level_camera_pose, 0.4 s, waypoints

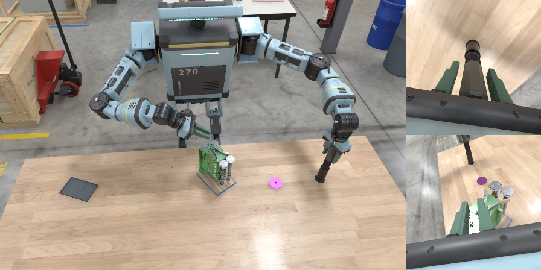R 14 920 888, 86 50 -7, -8 0 -100, 16. L 553 1023 853, 0 100 0, -42 0 91, 50. Base. Camera 1191, 0 72 69, 100 0 0
R504730472586550493492500400016 L638756463500600500458500591050 B500500500

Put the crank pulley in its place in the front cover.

L637733463500600500458500591050
